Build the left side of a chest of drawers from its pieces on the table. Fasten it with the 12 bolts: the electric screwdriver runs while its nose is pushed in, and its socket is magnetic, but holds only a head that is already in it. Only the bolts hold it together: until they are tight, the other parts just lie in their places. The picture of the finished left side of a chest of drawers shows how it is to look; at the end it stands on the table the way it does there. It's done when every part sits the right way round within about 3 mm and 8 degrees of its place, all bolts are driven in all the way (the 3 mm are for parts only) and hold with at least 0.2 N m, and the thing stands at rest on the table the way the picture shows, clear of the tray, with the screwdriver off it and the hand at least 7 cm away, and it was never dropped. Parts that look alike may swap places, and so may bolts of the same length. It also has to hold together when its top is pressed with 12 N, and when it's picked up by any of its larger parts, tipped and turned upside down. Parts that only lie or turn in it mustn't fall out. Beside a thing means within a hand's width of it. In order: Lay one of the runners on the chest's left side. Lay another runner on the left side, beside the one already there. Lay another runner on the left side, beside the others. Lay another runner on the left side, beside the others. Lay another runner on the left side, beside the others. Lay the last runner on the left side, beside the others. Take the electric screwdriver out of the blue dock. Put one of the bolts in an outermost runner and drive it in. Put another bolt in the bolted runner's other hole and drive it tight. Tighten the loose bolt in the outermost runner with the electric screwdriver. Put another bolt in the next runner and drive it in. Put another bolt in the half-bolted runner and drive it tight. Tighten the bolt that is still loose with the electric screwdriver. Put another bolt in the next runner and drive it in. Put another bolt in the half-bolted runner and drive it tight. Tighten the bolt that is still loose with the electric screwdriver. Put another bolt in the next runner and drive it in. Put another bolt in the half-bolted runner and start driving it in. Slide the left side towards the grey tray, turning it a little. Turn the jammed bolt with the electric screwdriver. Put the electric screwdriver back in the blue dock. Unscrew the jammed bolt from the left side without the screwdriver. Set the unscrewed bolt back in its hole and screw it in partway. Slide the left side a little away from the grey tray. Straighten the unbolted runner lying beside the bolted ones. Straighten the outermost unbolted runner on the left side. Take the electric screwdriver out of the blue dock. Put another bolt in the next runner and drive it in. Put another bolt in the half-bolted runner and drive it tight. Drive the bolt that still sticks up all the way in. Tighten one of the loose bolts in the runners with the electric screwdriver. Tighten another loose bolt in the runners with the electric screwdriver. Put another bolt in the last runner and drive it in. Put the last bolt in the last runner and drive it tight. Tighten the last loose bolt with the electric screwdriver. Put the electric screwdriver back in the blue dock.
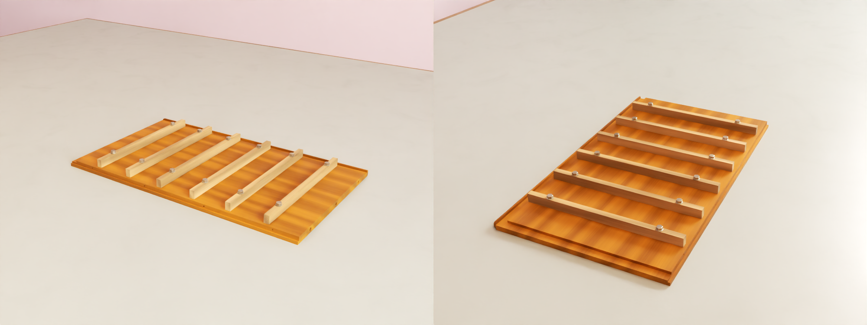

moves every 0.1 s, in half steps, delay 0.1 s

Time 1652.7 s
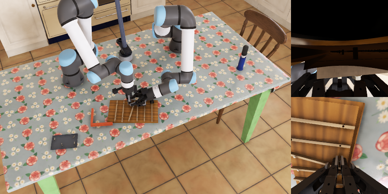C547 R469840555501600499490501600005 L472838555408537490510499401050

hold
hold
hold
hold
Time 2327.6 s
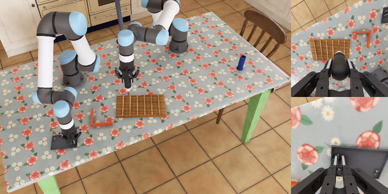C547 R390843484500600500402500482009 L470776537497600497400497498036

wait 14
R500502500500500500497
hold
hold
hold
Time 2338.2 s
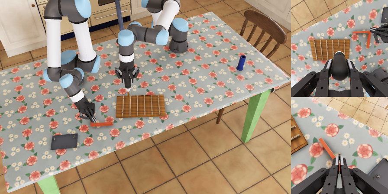C547 R420831514547583471449499414002 L470776537497600497400497498036

R553494554490442458500
R553494554494442458500 L499498502
R552492556498444460500 L499498517500496500500
R551490557502444460500 L498498534500492500500
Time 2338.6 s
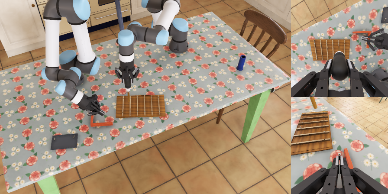C547 R432830526577564492490499401002 L470776538497600497400497498036

R553490558507444459500 L497498556500484500500
R554492561512446462500 L498500574500478500500
R555492564515446465500 L497498582500472500500
R556494566516448468500 L497498582501472498500
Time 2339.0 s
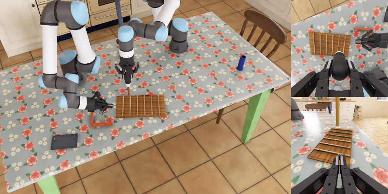C547 R444828539588539527530500405002 L470777549497600497401497486036

R562496569520450469500 L499500572501478498500
R564498568519458476500 L500504555500486500500
R563506565514472484500 L502514531502492501500
R558512556508486492500 L499522513
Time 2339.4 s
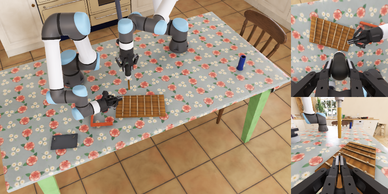C547 R457827554578517560561500421002 L470778564499600496405497470036

R542512538503496497500 L498524504
R527508523 L499518502
R513504510 L500508500
R503500503
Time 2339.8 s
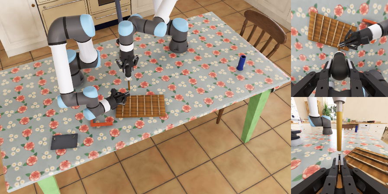C547 R467829564574512566566500425002 L469783566498600497405498469036

hold
hold
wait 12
L502500501
L504500502
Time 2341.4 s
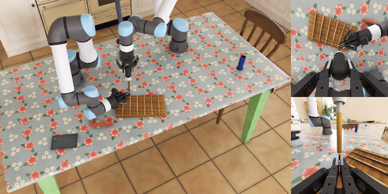C547 R467829564575512565566500425002 L469783566498600497405498469036

L502500501
L500502500
L500504500
L500502500
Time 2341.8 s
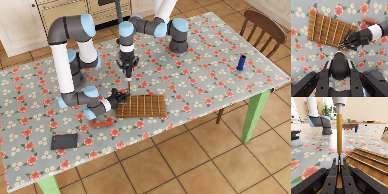C547 R467829564575512565566500425002 L470784566498600497405498469036

L500500500
L500500500
L500502500
hold
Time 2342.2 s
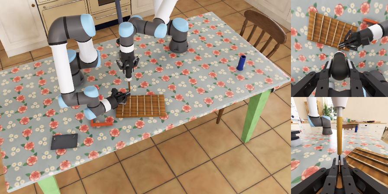C547 R467829564575512566566500425002 L470784566499600497405498469036

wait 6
R500500500501500498500
hold
hold
hold
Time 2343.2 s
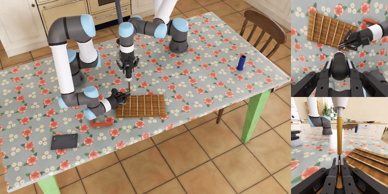C547 R467830564575512566566500425002 L470785566499600497405498469036

hold
L500500500500494500500
L500500500500480500500
L499500502500472500500
L498500499500470500500
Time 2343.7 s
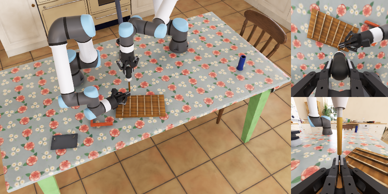C547 R467830564575512566566500425002 L470785566499600496409498459036

L498498499500468500500
L499500497500468500500
L501500498500468500500
L503502499499468502500
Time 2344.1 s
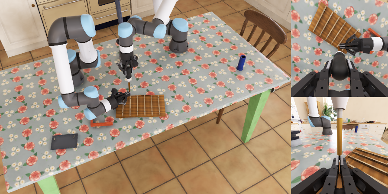C547 R467830564575512566566500425002 L470785566500600497421498439036

R500498500 L503502499499468502500
R500498500 L500500500500468500500
L499500502498488499500
L499500502498526499500
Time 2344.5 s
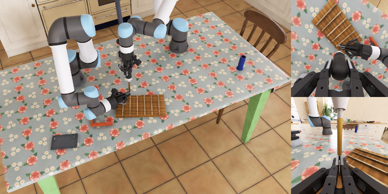C547 R467830564575512566566500425002 L470785566500600497437498422036

L498500499500554500500
L499500497500562500500
L500500500500564500500
L500500500500564500500
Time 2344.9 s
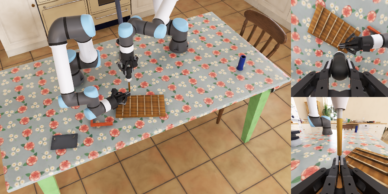C547 R467830564575512566566500425002 L470785566499600497412498452036

L500500500500564500500
L500500500500562500500
L500500500500564500500
L500500500500564500500
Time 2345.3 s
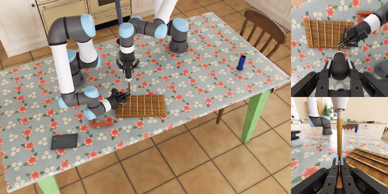C547 R467830564575512566566500425002 L470785566498600497400498500036

L500500500500546500500
L500500500500508500500
L500500500500482500500
L500500500500474500500
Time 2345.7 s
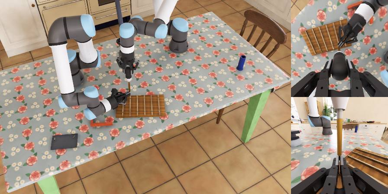C547 R467830564575512566566500425002 L470785566497600498402498521036

L500498500500472500500
L500500500500472500500
L500500500500478500500
hold
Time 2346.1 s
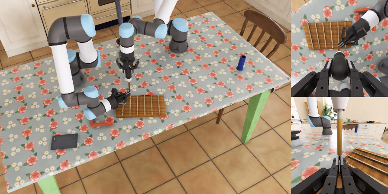C547 R467830564575512566566500425002 L470785566498600497400498501036

hold
hold
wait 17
R500500500500500500507
hold
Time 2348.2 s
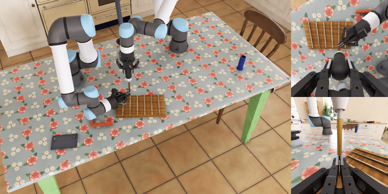C547 R467830564575512566566500425002 L470785566498600497400498498036

hold
hold
L500498500500498500500
hold
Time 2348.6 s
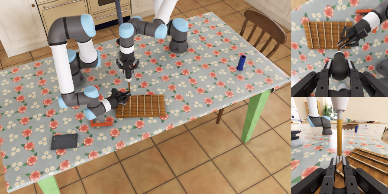C547 R467830564575512566566500425013 L470785566498600497400498498036

R497500497
R487498490
R475498478496500505500
R464504469486500518500
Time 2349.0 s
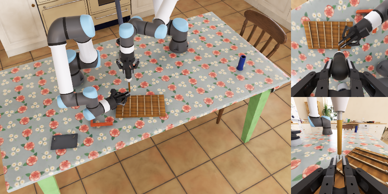C547 R465829562575512565566500425013 L470785566498600497400498498036

R459510464474500530487 L500502500
R458512466467498536500 L503514499
R460518467465500539500 L503526499
R465532471464500541500 L503536499
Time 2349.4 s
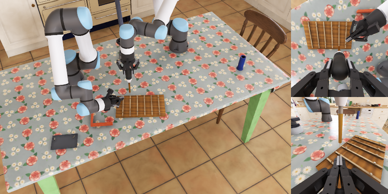C547 R456832555569540560566500425000 L470788566498600497400498497036

R473540477469500535500 L503534499
R486538487480500522500 L503528499
R497532497491500511500 L500516500
R500524500
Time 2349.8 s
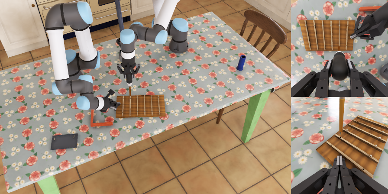C547 R451839551558563551566500425000 L470795566498600497400498497036

R499516502
R499508502497500501500
hold
hold
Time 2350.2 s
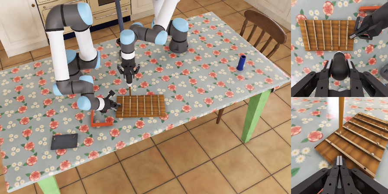C547 R451841550558564550566500425000 L470795566498600497400498497036

hold
hold
hold
hold
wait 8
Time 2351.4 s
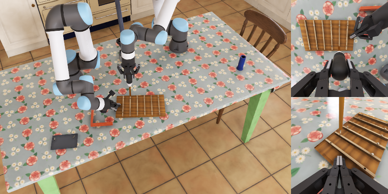C547 R451841550558564550566500425000 L470795566498600497400498497036

hold
hold
hold
hold
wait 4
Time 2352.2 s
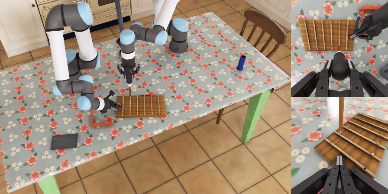C547 R451841550558564550566500425000 L470795566498600497400498497036

hold
hold
hold
hold
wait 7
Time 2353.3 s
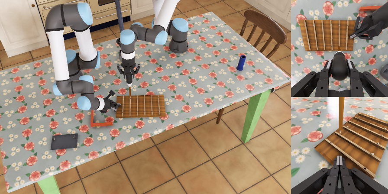C547 R451841550558564550566500425000 L470795566498600497400498497036

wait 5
L500500500
L498502499
L497504501
L497504501
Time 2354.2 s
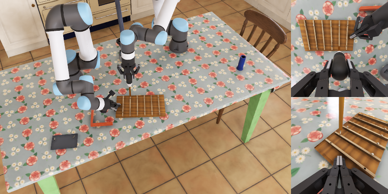C547 R451841550558564550566500425000 L470796566498600497400498497036

L500504500
L500504500
L500504500
L500504500
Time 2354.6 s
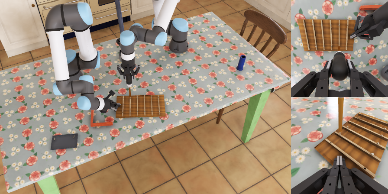C547 R451841550558564550566500425000 L470797566498600497400498497036

L500504500
L500504500
L500506500
L500506500
